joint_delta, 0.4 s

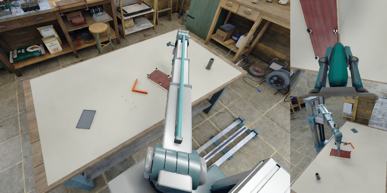R joints 44 90 173 173 3 -88 -58, 646 -551 178, 5 3 -100, 25 -97 -1, 28. Torso joints 680. Base. Camera 18 130 902, 51 -33 -79, -54 -84 0

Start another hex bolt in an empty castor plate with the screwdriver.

R494487496496495514505472
